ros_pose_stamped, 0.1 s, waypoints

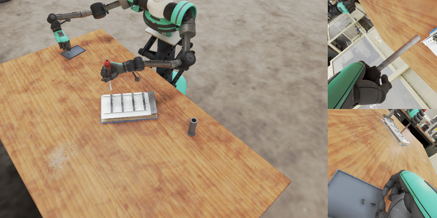R 622 -369 39, 5 8 -100, 17 98 9, 2, tips 18 35 106, 18 59 108, 6 44 74, -10 40 66, -21 39 59. L 770 168 184, 99 0 -11, 2 99 16, 0, tips 35 -64 103, 20 -38 67, 5 -36 67, -9 -32 62, -22 -31 61. Base. Camera 1405 1048 1115, -55 -39 -74, -63 77 6
right_pose: {position: {x: 0.6221, y: -0.3692, z: 0.0392}, orientation: {x: 0.087, y: 0.995, z: 0.042, w: 0.019}}
right_gripper: {position: 0.0015}
right_thumb: {thumb_x: 0.0176, thumb_y: 0.0350, thumb_z: 0.1061}
right_index: {index_x: 0.0182, index_y: 0.0595, index_z: 0.1079}
right_middle: {middle_x: 0.0064, middle_y: 0.0435, middle_z: 0.0740}
right_ring: {ring_x: -0.0097, ring_y: 0.0399, ring_z: 0.0658}
right_little: {little_x: -0.0214, little_y: 0.0389, little_z: 0.0591}
left_pose: {position: {x: 0.7704, y: 0.1676, z: 0.1844}, orientation: {x: 0.060, y: 0.744, z: 0.052, w: 0.664}}
left_gripper: {position: 0.0000}
left_thumb: {thumb_x: 0.0352, thumb_y: -0.0640, thumb_z: 0.1028}
left_index: {index_x: 0.0201, index_y: -0.0379, index_z: 0.0674}
left_middle: {middle_x: 0.0051, middle_y: -0.0363, middle_z: 0.0675}
left_ring: {ring_x: -0.0091, ring_y: -0.0322, ring_z: 0.0621}
left_little: {little_x: -0.0218, little_y: -0.0310, little_z: 0.0606}
base: {forward: 0.0000, left: 0.0000, turn_left: 0.000}

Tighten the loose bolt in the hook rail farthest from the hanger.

right_pose: {position: {x: 0.6213, y: -0.3687, z: 0.0400}, orientation: {x: 0.082, y: 0.996, z: 0.043, w: 0.020}}
right_gripper: {position: 0.0014}
right_thumb: {thumb_x: 0.0176, thumb_y: 0.0351, thumb_z: 0.1061}
right_index: {index_x: 0.0181, index_y: 0.0591, index_z: 0.1076}
right_middle: {middle_x: 0.0064, middle_y: 0.0435, middle_z: 0.0737}
right_ring: {ring_x: -0.0097, ring_y: 0.0398, ring_z: 0.0658}
right_little: {little_x: -0.0212, little_y: 0.0389, little_z: 0.0591}
left_pose: {position: {x: 0.7706, y: 0.1682, z: 0.1848}, orientation: {x: 0.058, y: 0.746, z: 0.054, w: 0.661}}
left_thumb: {thumb_x: 0.0347, thumb_y: -0.0653, thumb_z: 0.1021}
left_index: {index_x: 0.0210, index_y: -0.0458, index_z: 0.0563}
left_middle: {middle_x: 0.0045, middle_y: -0.0463, middle_z: 0.0586}
left_ring: {ring_x: -0.0102, ring_y: -0.0422, ring_z: 0.0562}
left_little: {little_x: -0.0212, little_y: -0.0391, little_z: 0.0479}
base: {forward: 0.0000, left: -0.0004, turn_left: 0.000}
